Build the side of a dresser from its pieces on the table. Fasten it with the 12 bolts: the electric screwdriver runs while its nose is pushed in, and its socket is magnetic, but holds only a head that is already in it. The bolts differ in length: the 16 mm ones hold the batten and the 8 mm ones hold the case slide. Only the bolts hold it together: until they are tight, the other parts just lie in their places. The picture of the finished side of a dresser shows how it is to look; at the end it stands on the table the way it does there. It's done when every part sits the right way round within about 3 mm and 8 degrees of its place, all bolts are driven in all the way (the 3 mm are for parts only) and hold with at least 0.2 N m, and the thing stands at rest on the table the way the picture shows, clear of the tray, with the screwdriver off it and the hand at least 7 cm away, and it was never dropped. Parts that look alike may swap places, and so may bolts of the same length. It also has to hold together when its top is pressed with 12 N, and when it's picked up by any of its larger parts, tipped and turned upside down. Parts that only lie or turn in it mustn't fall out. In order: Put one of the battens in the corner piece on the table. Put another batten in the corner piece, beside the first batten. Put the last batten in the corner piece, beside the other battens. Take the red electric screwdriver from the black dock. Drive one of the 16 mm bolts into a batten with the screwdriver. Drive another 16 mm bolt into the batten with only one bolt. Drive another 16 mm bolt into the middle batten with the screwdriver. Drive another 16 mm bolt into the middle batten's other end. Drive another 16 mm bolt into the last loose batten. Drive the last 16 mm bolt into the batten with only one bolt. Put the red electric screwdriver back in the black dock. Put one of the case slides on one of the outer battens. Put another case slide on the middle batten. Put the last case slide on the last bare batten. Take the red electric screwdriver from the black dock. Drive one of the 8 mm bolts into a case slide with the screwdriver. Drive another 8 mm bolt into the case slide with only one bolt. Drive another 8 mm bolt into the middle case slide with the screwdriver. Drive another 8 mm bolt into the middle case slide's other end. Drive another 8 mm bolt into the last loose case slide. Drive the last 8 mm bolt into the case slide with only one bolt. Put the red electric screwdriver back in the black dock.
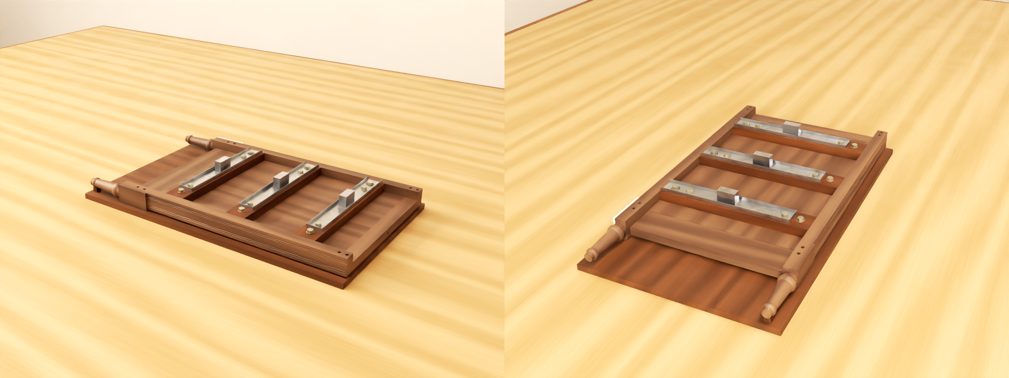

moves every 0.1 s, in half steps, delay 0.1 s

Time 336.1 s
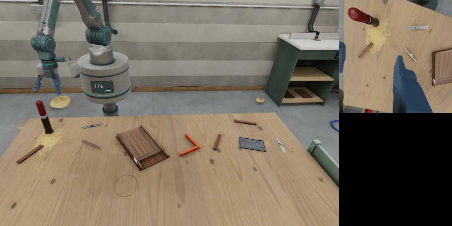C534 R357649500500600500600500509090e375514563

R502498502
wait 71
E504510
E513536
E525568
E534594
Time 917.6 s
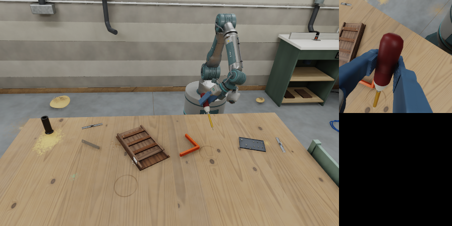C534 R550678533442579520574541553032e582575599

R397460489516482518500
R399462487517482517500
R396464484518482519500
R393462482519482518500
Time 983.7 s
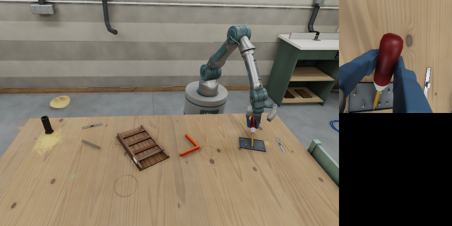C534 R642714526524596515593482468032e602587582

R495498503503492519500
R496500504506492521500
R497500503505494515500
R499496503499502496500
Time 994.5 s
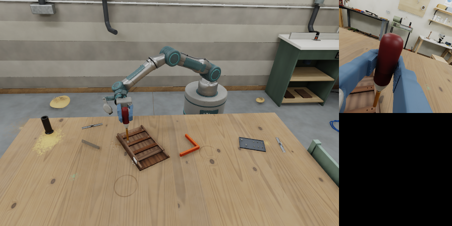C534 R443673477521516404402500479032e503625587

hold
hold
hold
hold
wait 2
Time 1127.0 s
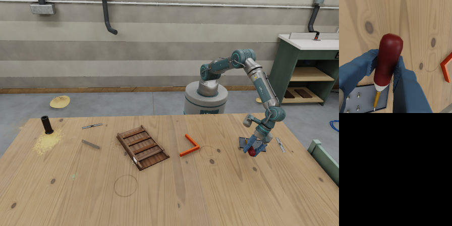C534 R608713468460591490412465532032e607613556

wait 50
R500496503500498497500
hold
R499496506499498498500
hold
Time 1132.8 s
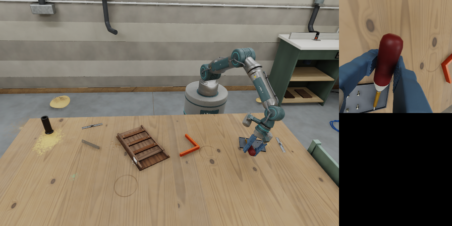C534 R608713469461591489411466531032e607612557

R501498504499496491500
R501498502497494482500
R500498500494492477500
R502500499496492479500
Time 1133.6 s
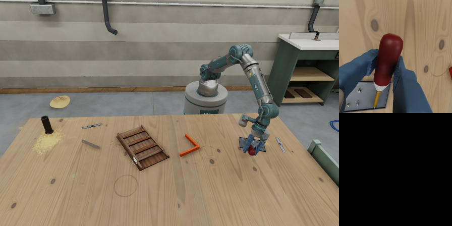C534 R608714469468594488408472529032e605611558

R496488505504512531500
R496488505502510526500
R498494501500502506500
R500500500496494484500
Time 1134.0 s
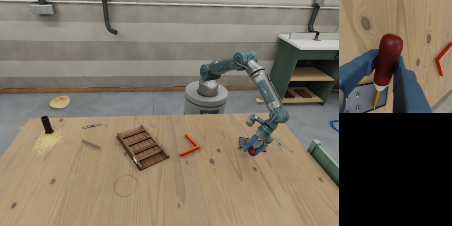C534 R608712469449586494418454534032e610617555

R499502499494490470500
R500502500494488468500
R501500502497492480500
R501496502
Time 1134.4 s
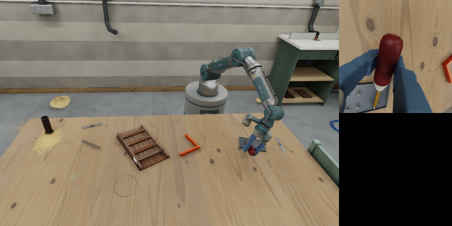C534 R608713469465593488410469530032e605610558

R501494497499500498500
R499492494
R496488493
R497484495
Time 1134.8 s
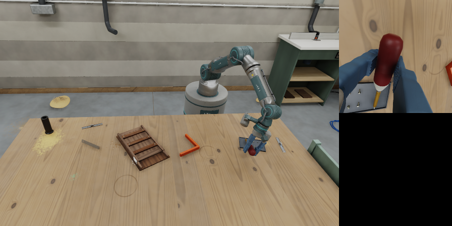C534 R608713468468594487408473529032e604610558

R498482497
R498482497
R498486497
hold
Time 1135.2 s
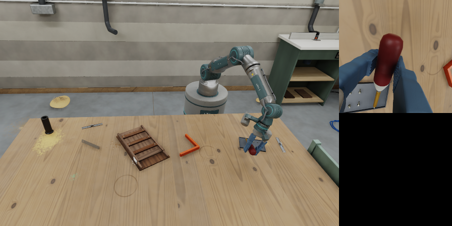C534 R608711467468594487408473529032e604609558

hold
hold
hold
hold
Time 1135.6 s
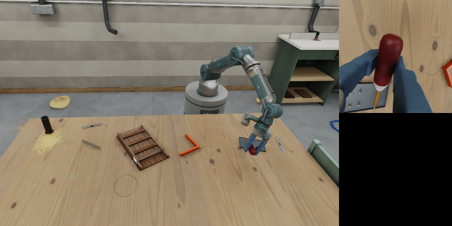C534 R608710466468594487408473529032e604610558

hold
hold
hold
hold
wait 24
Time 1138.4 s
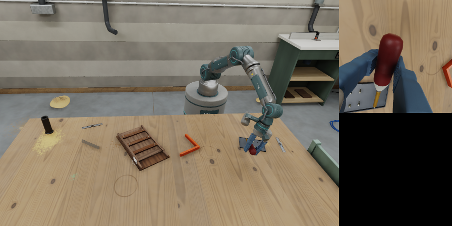C534 R608710466468594487408473529032e604610558

hold
hold
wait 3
R495484503
R490468504
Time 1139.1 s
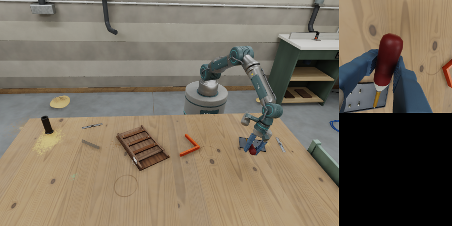C534 R608710466468594487408473529032e604609558

R476452503499504503500
R461442501497510507500
R439436501494516509500
R419436502491518511500
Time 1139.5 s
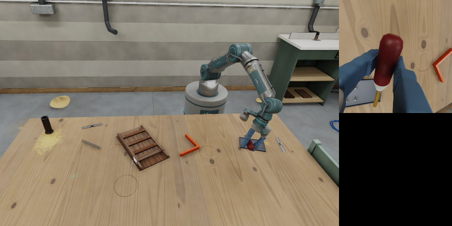C534 R600699466463592487412470536032e601605561

R405436502491520514500
R404438504491522515500
R403440504490522513500
R399440504488520514500
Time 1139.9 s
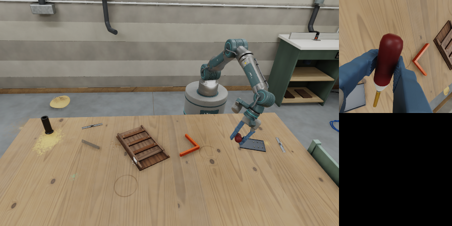C534 R583688466454588487420466549032e596601563

R398444504489520514500
R400450501489520515500
R399454499490520515500
R393454500490520515500
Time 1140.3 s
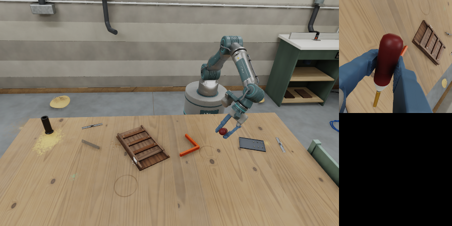C534 R561678466444582487432463562032e589598565

R392454503488520516500
R395456507487518516500
R396458509486518515500
R396462509486518517500
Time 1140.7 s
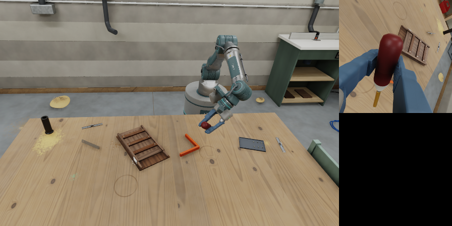C534 R536669467433573490447462576032e580597566

R395464510486520518500
R397464509487520518500
R399464509486518516500
R399468508487518516500
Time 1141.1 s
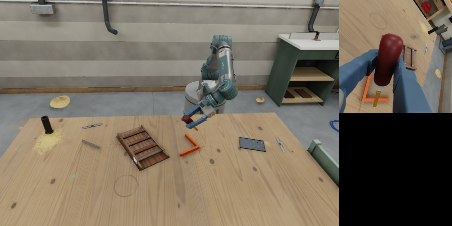C534 R517663468424565493461464585032e575597565

R402474510485518518500
R406480508485516518500
R412482509486516519500
R413482508485516519500
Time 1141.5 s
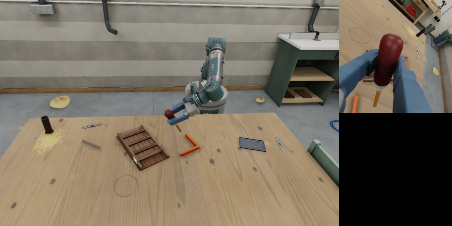C534 R496658470416555497476469592032e568600563

R414486508483516519500
R412490509483516521500
R417494508484514522500
R422500508485514522500
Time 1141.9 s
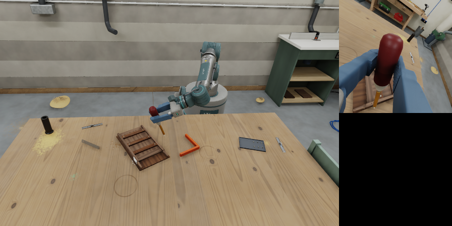C534 R474657471409541503493479598032e559608559

R427506508484514522500
R431516507482514523500
R440526510481514523500
R450536512482512524500
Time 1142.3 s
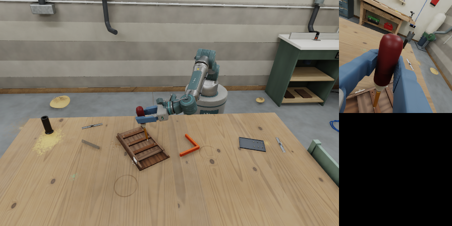C534 R459660473404526509507492599032e552618554

R462540511487510519500
R475542508491506513500
R486536503495504507500
R492532503
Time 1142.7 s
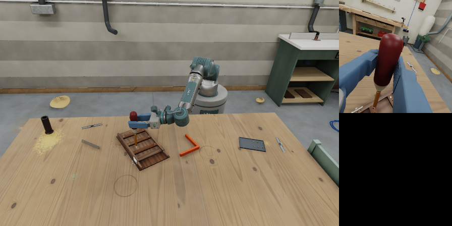C534 R453668474402517512512500599032e548625551

R496520502
hold
hold
hold
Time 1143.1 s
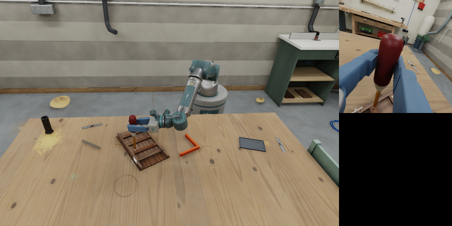C534 R452673474402517513513500599032e547629549

hold
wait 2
R502496504498500502500
hold
hold
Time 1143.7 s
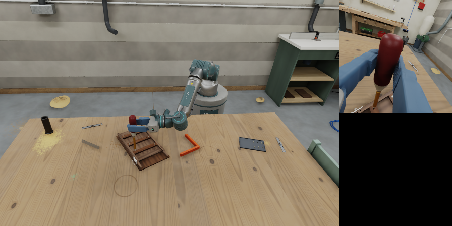C534 R452673474402517513513500599032e547629549

hold
hold
hold
hold
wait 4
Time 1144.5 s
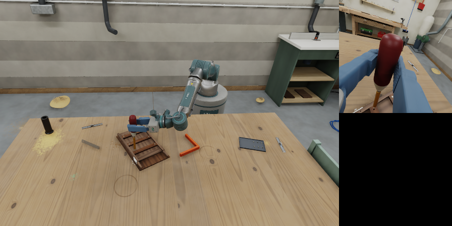C534 R452673474402516513513500599032e547629549

hold
hold
hold
hold
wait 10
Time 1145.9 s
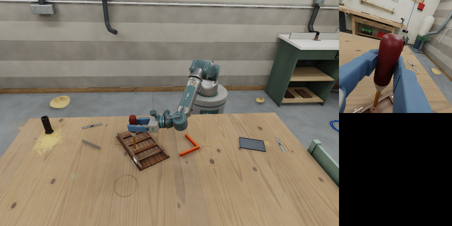C534 R452673474402516513513500599032e547629549

hold
hold
hold
hold
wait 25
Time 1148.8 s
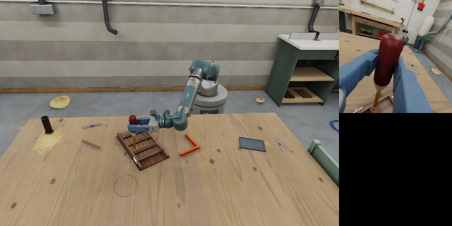C534 R452673474402516513513500599032e547629549

hold
hold
hold
hold
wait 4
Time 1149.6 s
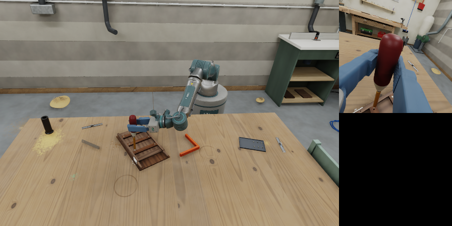C534 R452673474402516513513500599032e547629549

hold
hold
hold
hold
hold
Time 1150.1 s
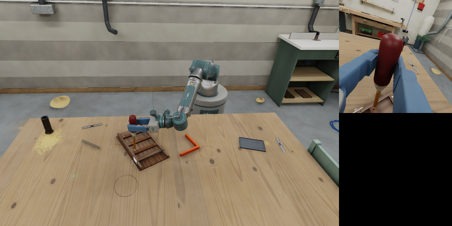C534 R452673474402516513513500599032e547629549

hold
hold
hold
hold
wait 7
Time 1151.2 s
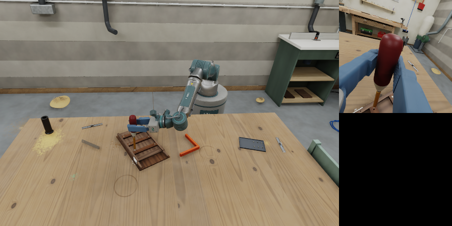C534 R452673474402516513513500599032e547629549

hold
hold
hold
hold
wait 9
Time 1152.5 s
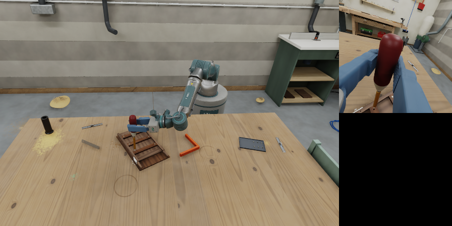C534 R452673474402516513513500599032e547629549

hold
hold
hold
hold
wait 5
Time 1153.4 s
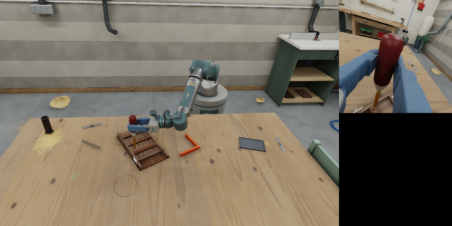C534 R452673474402516513513500599032e547629549

hold
R502498502
R503502504
R503504504
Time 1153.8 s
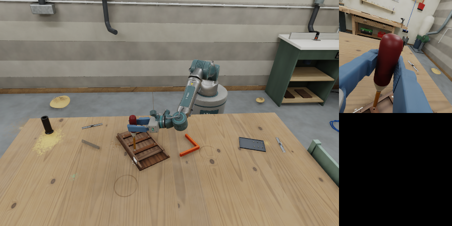C534 R452673474402516513513500599032e547629549

R503502504
hold
hold
hold
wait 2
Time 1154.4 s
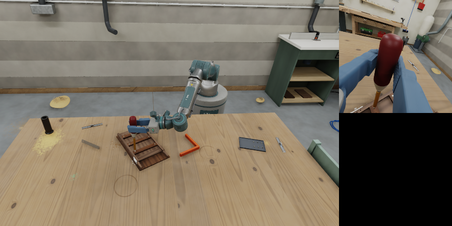C534 R452674474402516513513500599032e547629549

hold
hold
hold
hold
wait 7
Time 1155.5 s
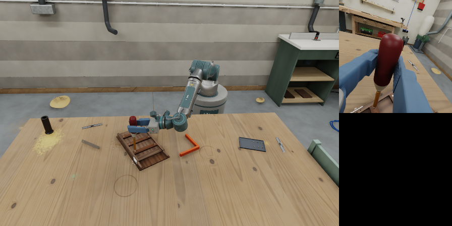C534 R452674474402516513513500599032e547629549

hold
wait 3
R500496502
R503498504
R503500504
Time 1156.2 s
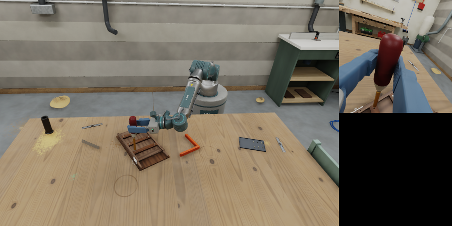C534 R452674474402516513513500599032e547630549

hold
R503498504
hold
R503498504
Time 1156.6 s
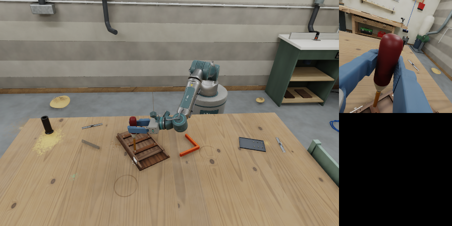C534 R452675474402516513513500599032e547630549

hold
R503498504
R503500504
R500500502
